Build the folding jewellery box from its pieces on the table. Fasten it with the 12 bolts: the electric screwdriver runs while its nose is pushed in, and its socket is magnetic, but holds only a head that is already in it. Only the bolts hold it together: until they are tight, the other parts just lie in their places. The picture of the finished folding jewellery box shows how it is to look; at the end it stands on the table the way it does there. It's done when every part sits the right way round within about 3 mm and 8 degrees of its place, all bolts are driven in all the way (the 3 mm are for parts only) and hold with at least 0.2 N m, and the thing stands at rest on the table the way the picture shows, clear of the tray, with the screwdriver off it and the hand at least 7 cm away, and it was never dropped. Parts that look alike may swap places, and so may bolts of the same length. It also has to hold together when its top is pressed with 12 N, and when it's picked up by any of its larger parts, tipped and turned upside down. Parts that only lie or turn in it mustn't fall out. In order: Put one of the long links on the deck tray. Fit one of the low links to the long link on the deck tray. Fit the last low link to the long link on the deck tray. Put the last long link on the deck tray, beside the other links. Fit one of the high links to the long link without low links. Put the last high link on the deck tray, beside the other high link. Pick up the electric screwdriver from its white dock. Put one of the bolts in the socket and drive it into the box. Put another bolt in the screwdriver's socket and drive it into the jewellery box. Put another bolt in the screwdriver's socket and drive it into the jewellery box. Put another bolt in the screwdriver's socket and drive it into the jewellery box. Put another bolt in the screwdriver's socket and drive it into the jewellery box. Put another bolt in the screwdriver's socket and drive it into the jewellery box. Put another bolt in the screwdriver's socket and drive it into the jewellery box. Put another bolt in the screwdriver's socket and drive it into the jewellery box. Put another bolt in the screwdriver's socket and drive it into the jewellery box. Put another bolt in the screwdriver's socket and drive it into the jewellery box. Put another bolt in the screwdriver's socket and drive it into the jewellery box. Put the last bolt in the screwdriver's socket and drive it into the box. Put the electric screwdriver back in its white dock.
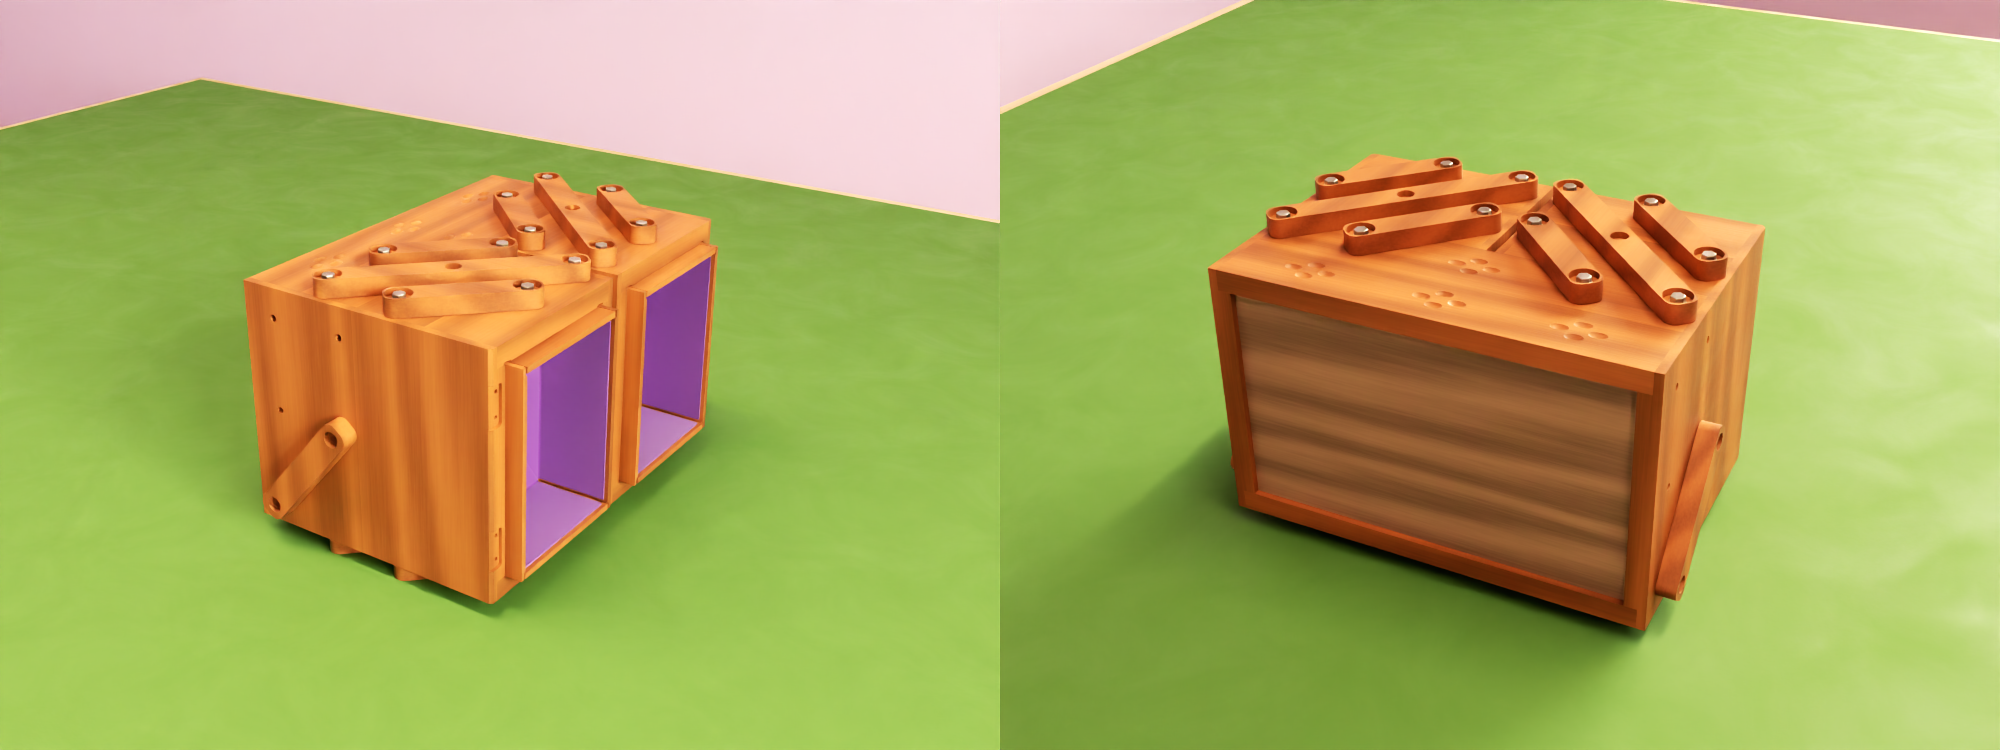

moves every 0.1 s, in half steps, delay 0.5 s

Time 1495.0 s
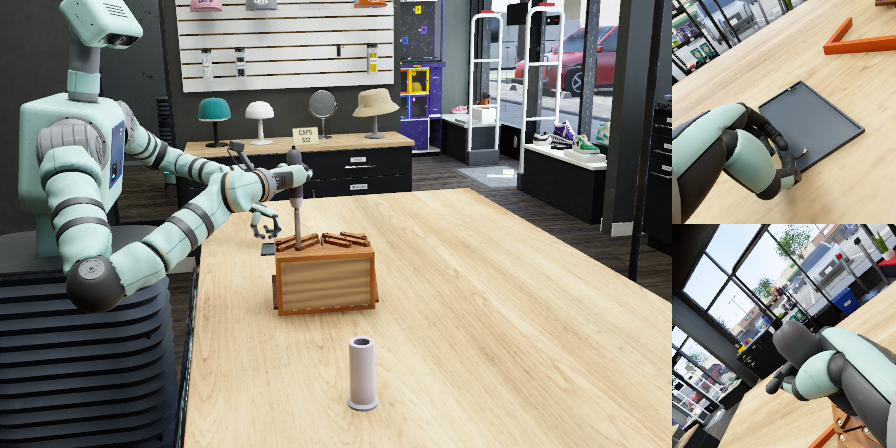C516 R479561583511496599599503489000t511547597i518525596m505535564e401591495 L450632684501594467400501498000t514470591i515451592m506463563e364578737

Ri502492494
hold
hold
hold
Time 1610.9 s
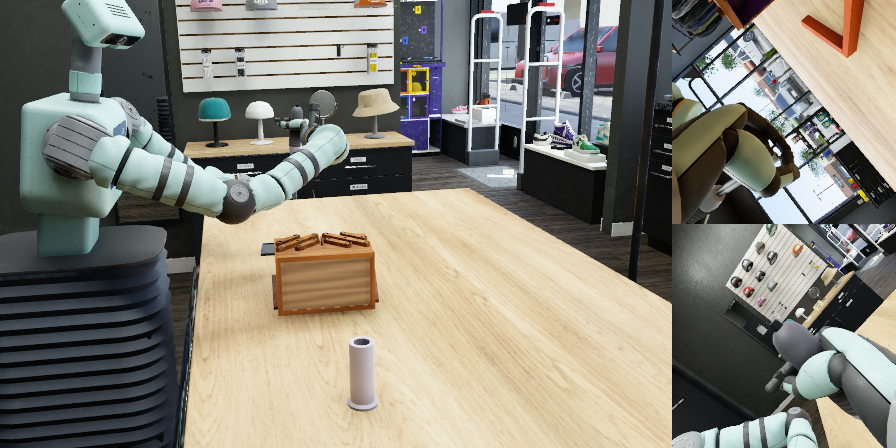C516 R463546654407483532532504595000t511548597i517524596m505536564e445576569 L469592654558517580419499559000t515467590i516456592m505463559e404597700

hold
hold
hold
hold
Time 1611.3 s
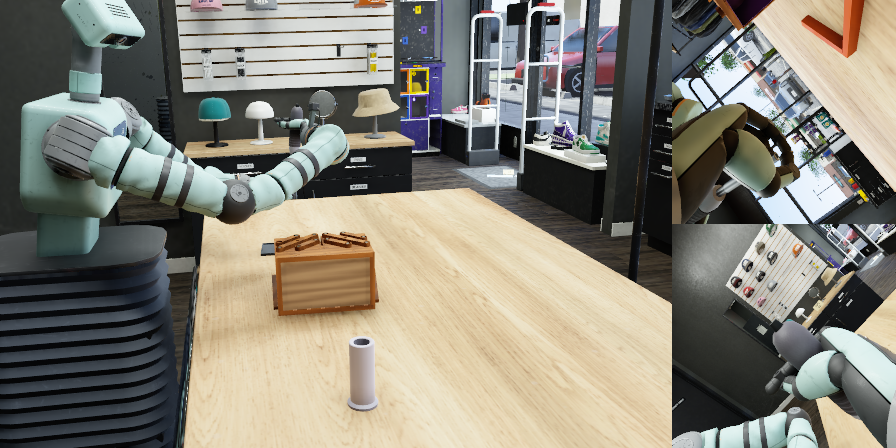C516 R463546654407483532532504595000t511548597i517524596m505536564e445576569 L469592654558517580419499559000t515467590i517456592m505463559e404597700

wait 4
Li499501500
hold
hold
hold
Li500502499
hold
hold
hold
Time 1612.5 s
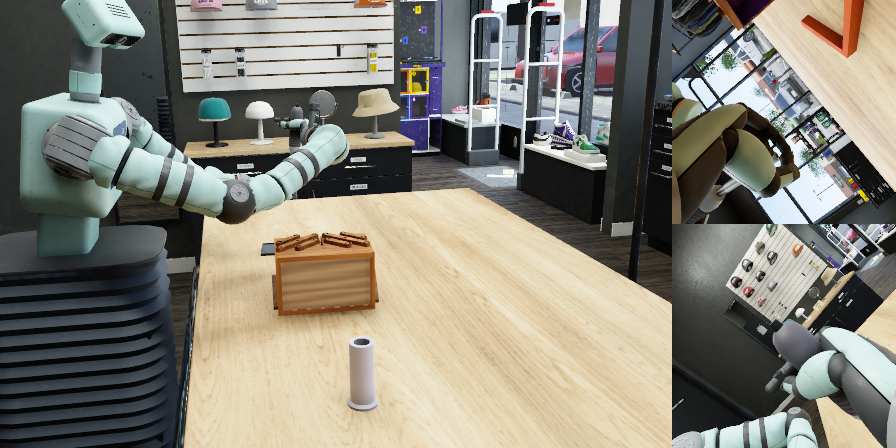C516 R463546654407483532532504595000t511548597i517524596m505536564e445576569 L469592654558517580419499559000t515467590i516456592m505463559e404597700

hold
hold
hold
hold
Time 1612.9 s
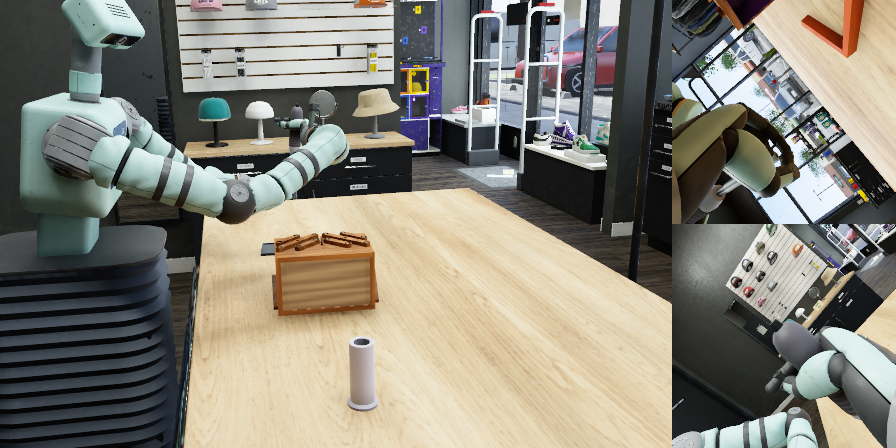C516 R463546654407483532532504595000t511548597i517524596m505536564e445576569 L469592654558517580419499559000t515467590i516456592m505464559e404597700

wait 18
R496496501
R491496505498506500500
R483494509498514500500
R486494504
R494496499
R498498498
R498500498
hold
R496500499
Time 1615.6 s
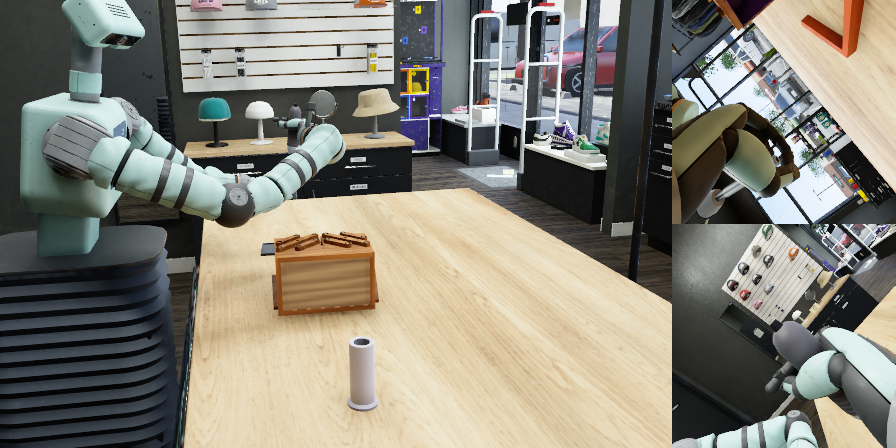C516 R461546656409483538537505593000t511548597i517524596m505536564e444579567 L469592654558517580419499559000t515467590i516456592m505464559e404597700

hold
R498498498
R496498499
hold
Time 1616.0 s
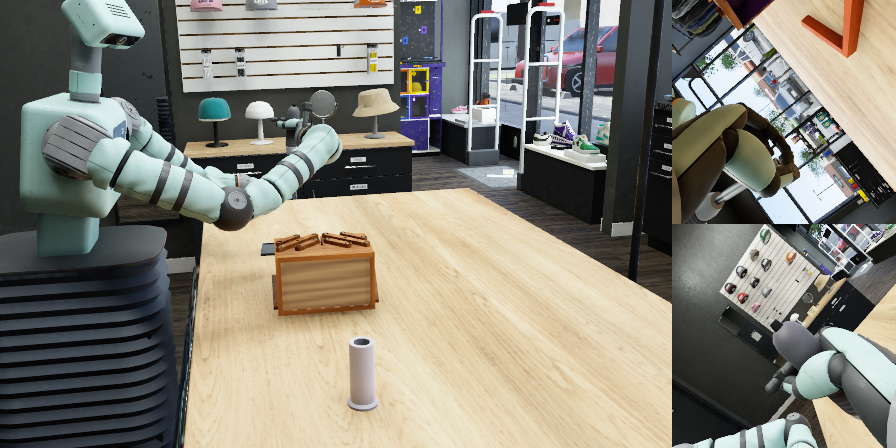C516 R461546656409482538538505593000t511548597i517524596m505536564e444579567 L469592654558517580419499559000t515467590i516456592m505464559e404597700

R493496497
hold
R495496495
hold
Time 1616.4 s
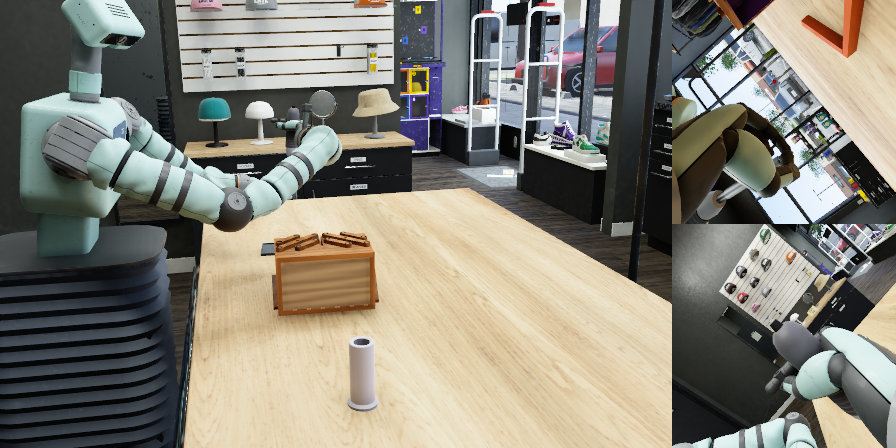C516 R461547656409482538538505593000t511548597i517524596m505536564e444579567 L469592654558517580419499559000t515467590i516456592m505464559e404597700

R497496496
R499498496
R500498498500498500500
R498498500502494500500
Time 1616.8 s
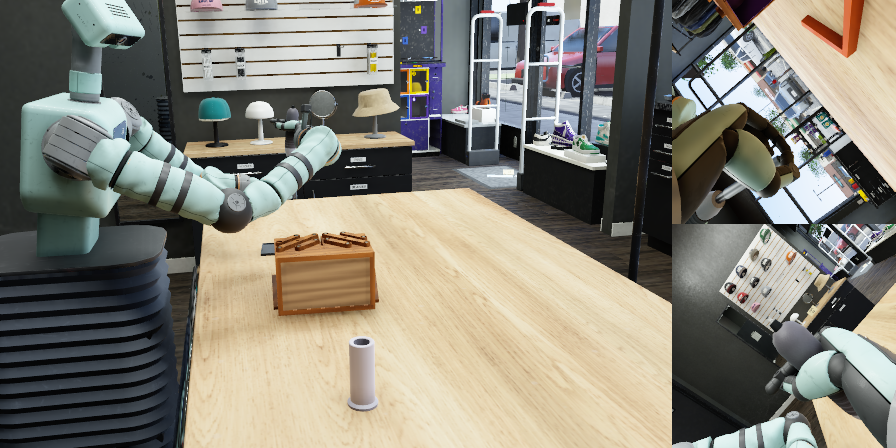C516 R460547655409483538538505593000t511548597i517524596m505536564e444580567 L469592654558517580419499559000t515467590i516456592m505464559e404597700

R494496499502492498500
R490496498501492496500
R487496496503502493500
R487496494503514493500
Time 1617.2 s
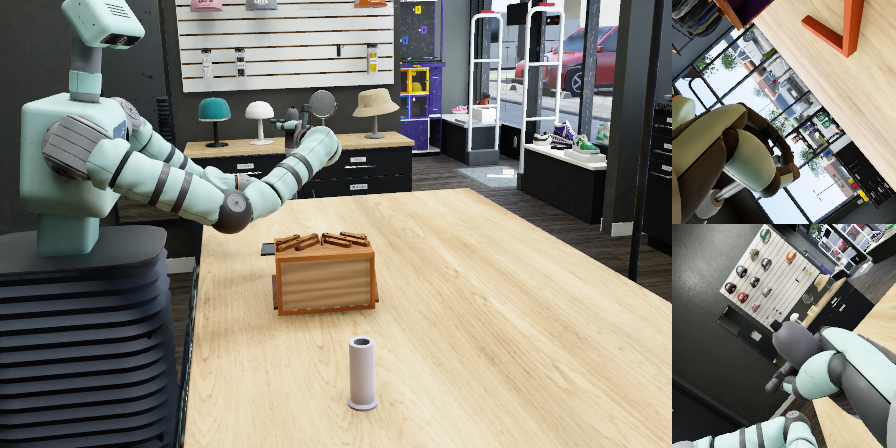C516 R461547655409482538537505593000t511548597i517524596m505536564e444580567 L469592654558517580419499559000t515467590i516456592m505464559e404597700

R487496494503518495500 L498496498
R489498494503516495500
R491498493503508495500
R493498495503498495500
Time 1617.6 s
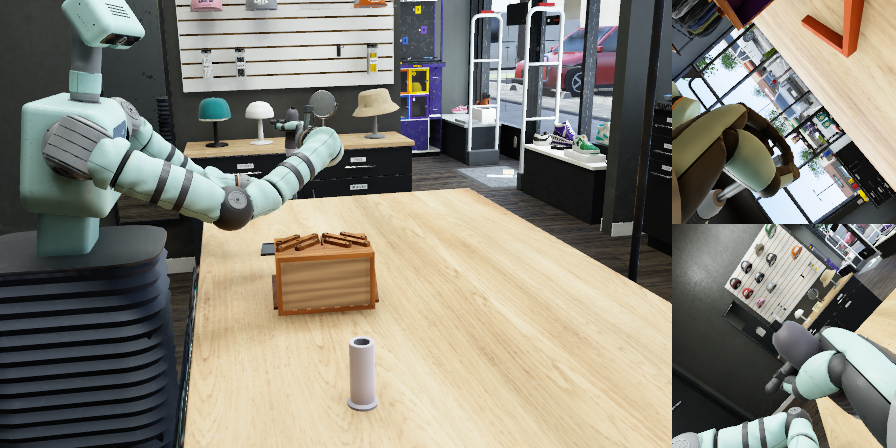C516 R460547655407483533533503594000t511548597i517524596m505536564e444579568 L469592654558517580419499559000t515467590i516456592m505464559e404597700

R493498497503492495500
R493500497501490496500
R495498497
hold
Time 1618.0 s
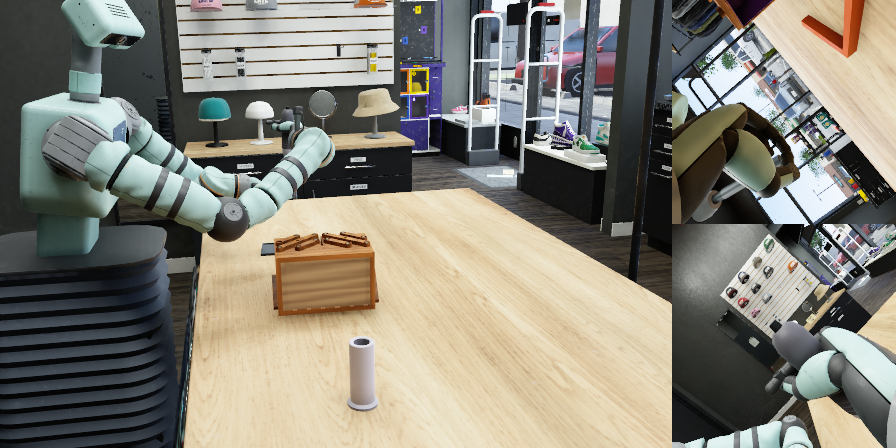C516 R458547654411486543544499590000t511548597i517524596m505536564e441585563 L469592654558517580419499559000t515467590i516456592m505464559e404597700

R498494498
R498492498
R498490498
R498488498
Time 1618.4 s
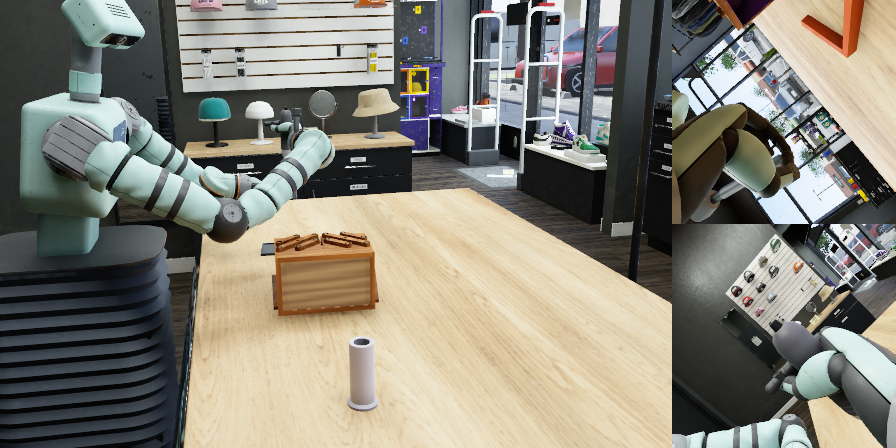C516 R457548653409487539539496592000t511548597i517524596m505536564e442584565 L469592654558517580419499559000t515467590i516456592m505464559e404597700

R498484498 Lt501498499
R498482498
R498482498 Lt501497499i500501499
R498484498 Lt500499500i500501499
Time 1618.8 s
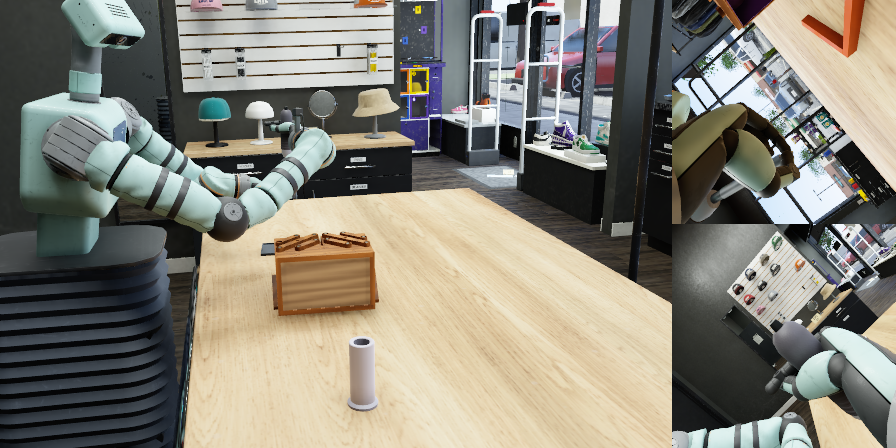C516 R457547653409487538539496592000t511548597i517524596m505536564e442583565 L469592654558517580419499559000t514467590i516456592m505464559e404597700

hold
R498494498
hold
hold
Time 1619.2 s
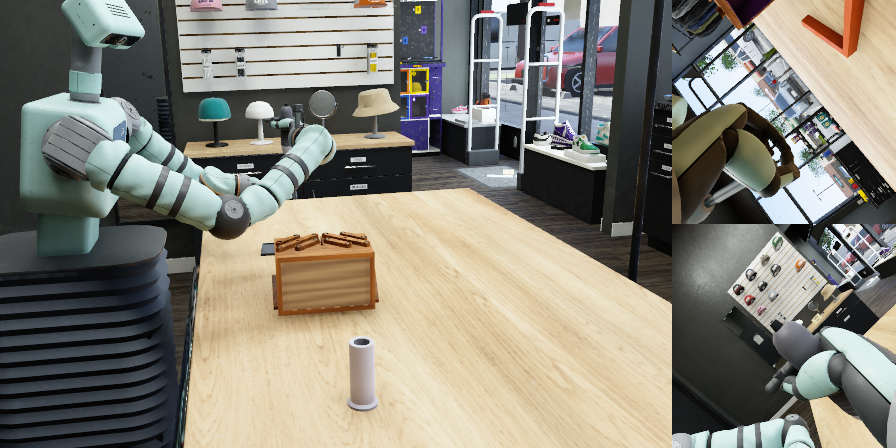C516 R457545653409487538539496592000t511548597i517524596m505536564e443582565 L469592654558517580419499559000t515466590i516457592m505464559e404597700

hold
hold
hold
hold
hold
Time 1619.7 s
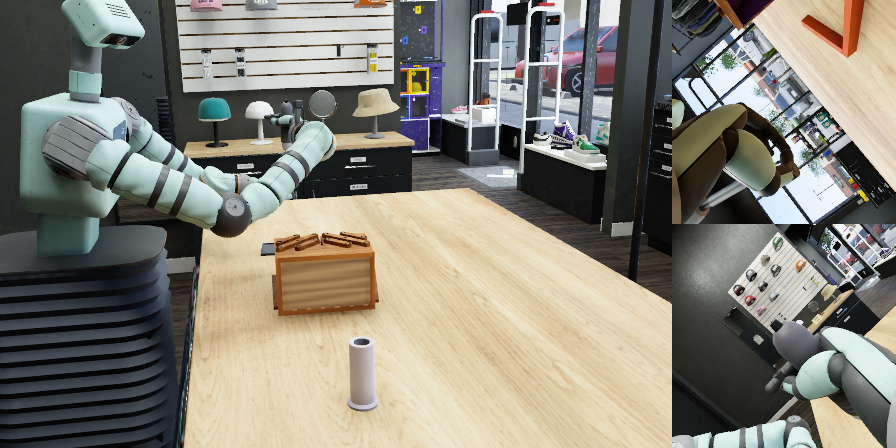C516 R458544653409487538539496592000t511548597i517524596m505536564e443581565 L469592654558517580419499559000t515466590i516457591m505464559e404597700

hold
hold
hold
hold
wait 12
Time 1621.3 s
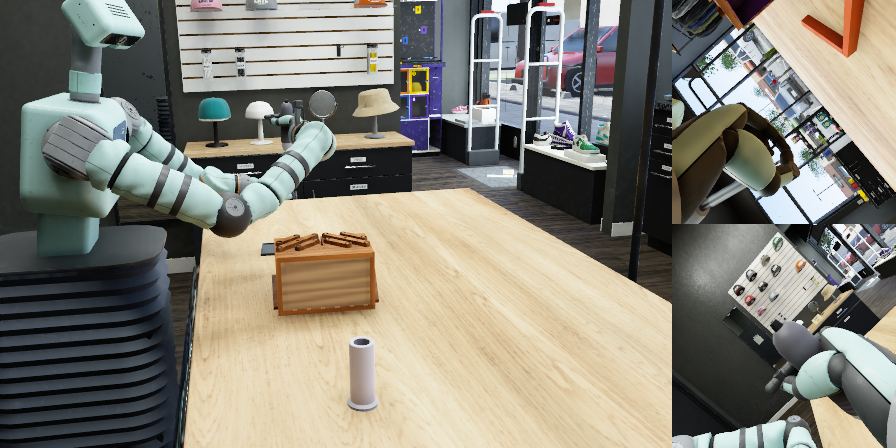C516 R458544653409487538539496592000t511548597i517524596m505536564e443581565 L469592654558517580419499559000t515466590i516457591m505464559e404597700

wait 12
R498492498
R497478496
R496470486500502500500
R497476464498510500500
R499486439496520501500 L498498498
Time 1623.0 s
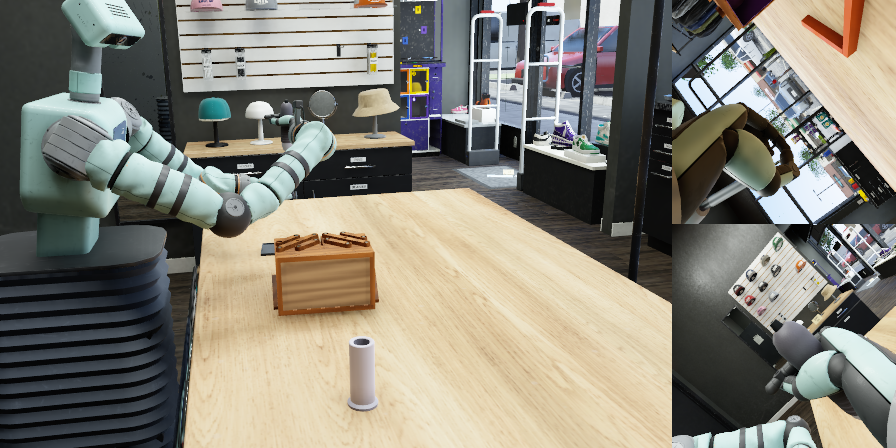C516 R458544653409487538539496592000t511548597i517524596m505536564e443581565 L469592654558517580419499559000t515466590i516457591m505464559e404597700

R498498421496528501500
R499510411496532501500 L496492501502498500500
R503516409494532501500 L493478509502494500500
R505516408494532501500 L489462522500488500500
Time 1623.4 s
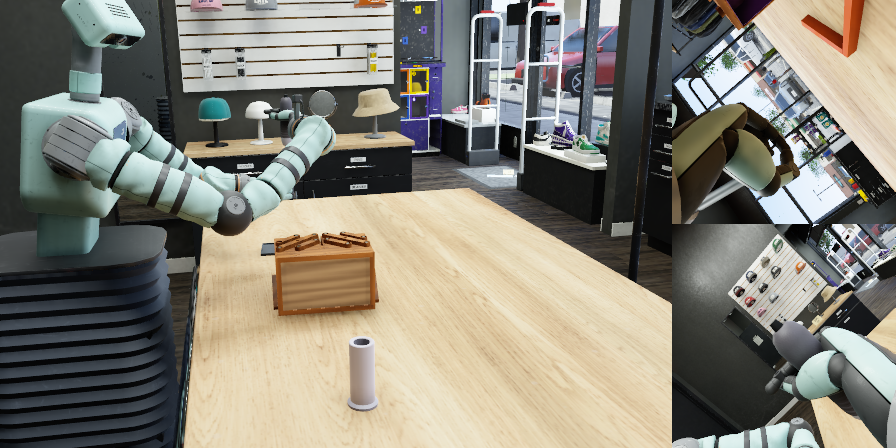C516 R458539649410487542542497590000t511548597i517524596m505536564e444581561 L469592654558517580419499559000t515466590i516457591m505464559e404597700

R505516408496532501500 L485442535500482500500
R505516408496532501500 L480428545500478498500
R503516409494532499500 L476426556500474498500
R503514411494532499500 L473432563500472500500e502506484
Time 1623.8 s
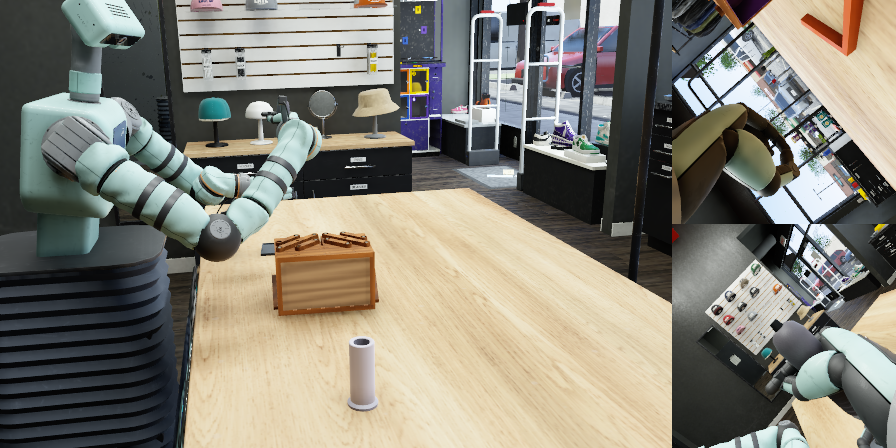C516 R459541632423488563563501578000t511548597i517524596m505536564e438588539 L469590655556516581418499557000t515466590i516457591m505464559e404597700

R503512413496530499500 L472440567502472500500
R502514419496530499500 L472446573502472500500
R502514429496526501500 L471452577502472498500
R502516443496520501500 L469458577502474498500
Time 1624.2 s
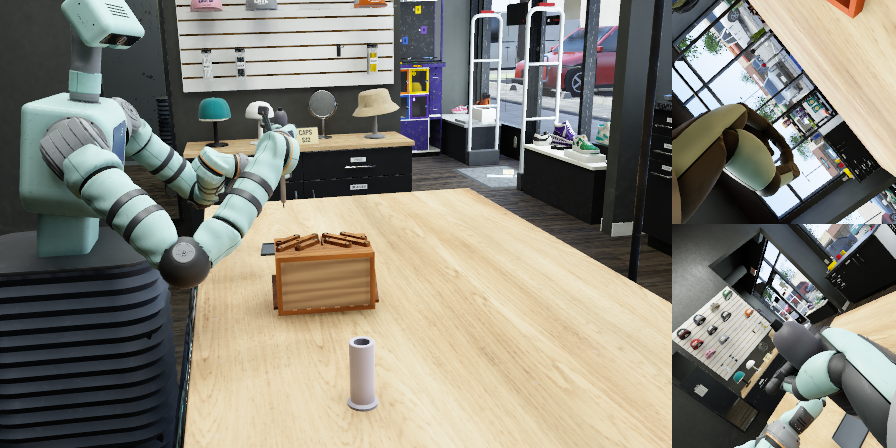C516 R461546612442490581581503559000t511548597i517524595m505536564e426591517 L465576665543517589410499544000t515466590i516457591m505464559e403600697

R502520469498512498500 L467464578500474500500e490508498
R501518490 L465468580500472500500e485512494
R500508498 L464476586502472500500
R498500500 L463486588502474500500
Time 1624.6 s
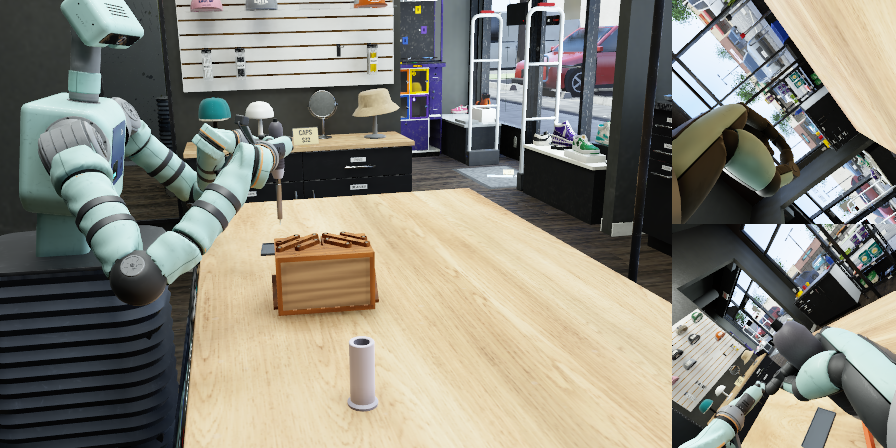C516 R462549596460493591591505541000t511548597i517524595m505536564e415591505 L459566679527517595404499527000t515466590i516457591m505464559e403600695

L463498590502474498500
L467508588500476498500
R498496502498500500500 L471518575500482500500
L477522560500486500500e454500543
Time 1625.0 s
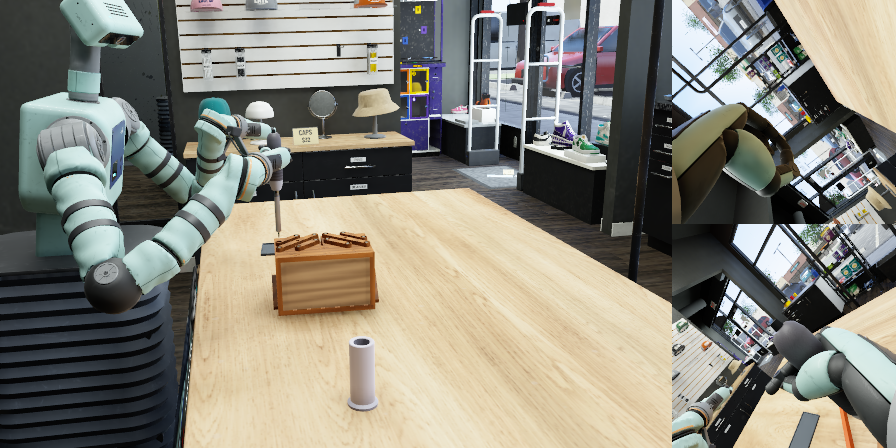C516 R463553589467494594594505533000t511548597i517524595m505536564e406593500 L451559698506517598400499506000t515466590i516457591m505464559e399602696

L482518541500490500500
L488512526500494500500
L492504511
hold
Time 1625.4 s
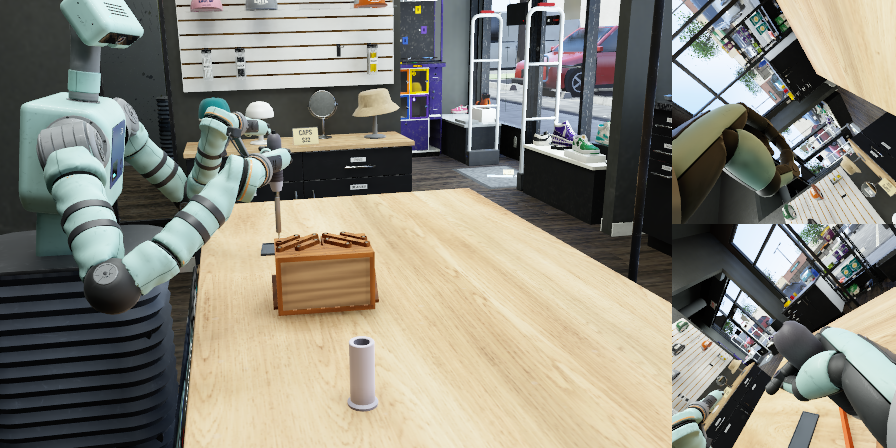C516 R463554589467494594594505534000t511548597i517524595m505536564e406593500 L443561717489517598401499489000t515466590i516457591m505464559e390603706

hold
hold
R496496501
hold
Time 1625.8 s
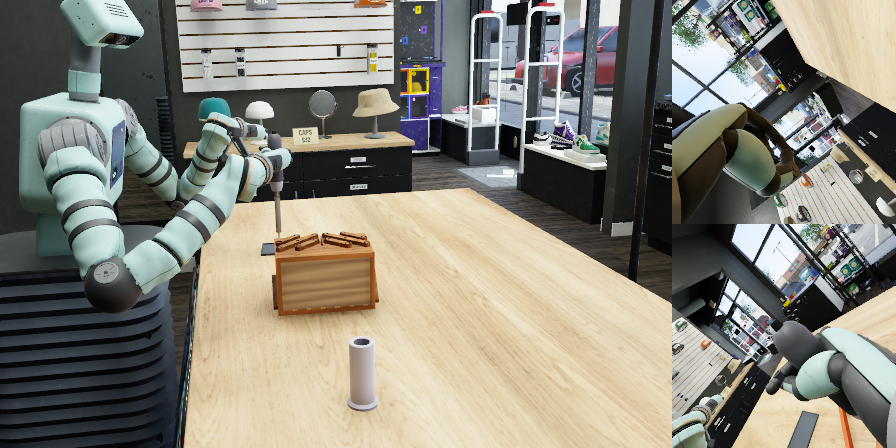C516 R463554590467494594594505534000t511548597i517524595m505536564e406593500 L441564723484517597401499484000t515466590i516457591m505464559e384603710

hold
hold
hold
hold
hold
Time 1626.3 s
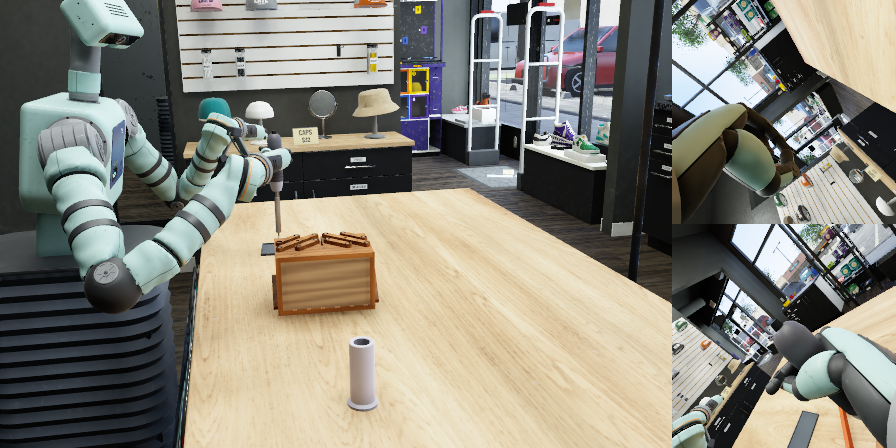C516 R463554590467494594594505534000t511548597i517524595m505536564e406593500 L441564723484517597401499484000t515466590i516457591m505464559e384603710

hold
hold
hold
hold
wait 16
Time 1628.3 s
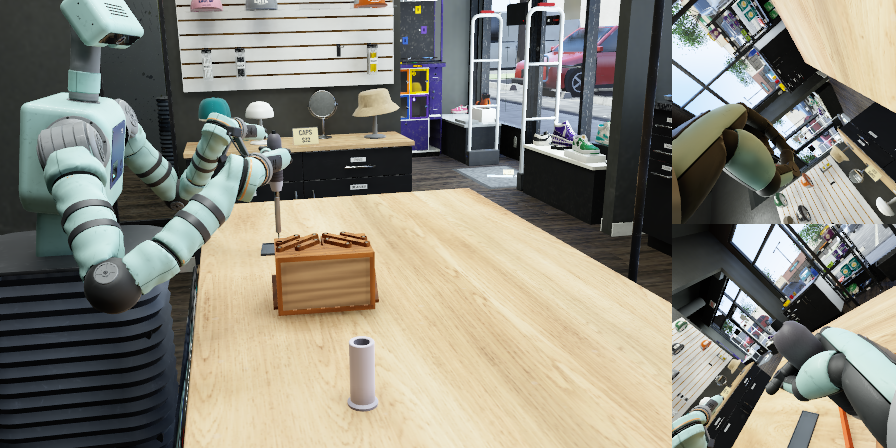C516 R463554589467494594594505534000t511548597i517524595m505536564e406593500 L441564723484517597401499484000t515466590i516457591m505464559e384603710

hold
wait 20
Rt507511494
hold
hold
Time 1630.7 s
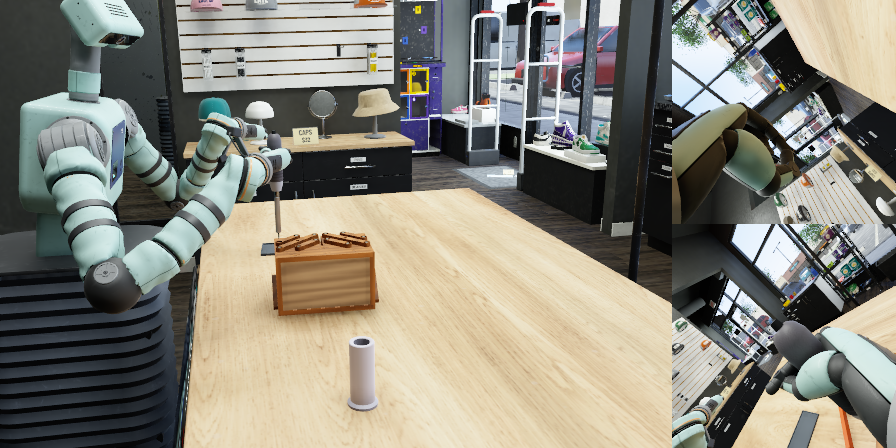C516 R463554589467494594594505534000t511548597i517524595m505536564e406593500 L441564723484517597401499484000t515466590i516457591m505464559e384603710

hold
Rt507510495
hold
hold
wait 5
